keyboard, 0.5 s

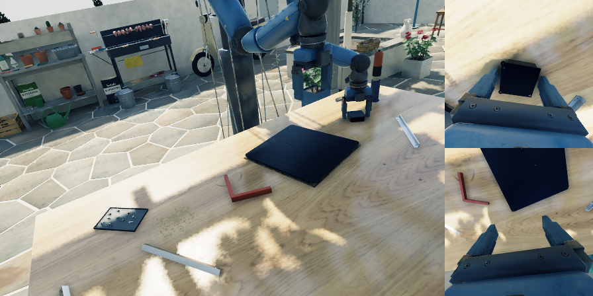R 216 288 776, -1 100 0, 87 0 49, 94. L 503 562 1132, 0 100 0, 99 0 -13, 86. Base. Camera 1342, -8 49 87, 99 16 0

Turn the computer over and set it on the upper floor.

L> x29
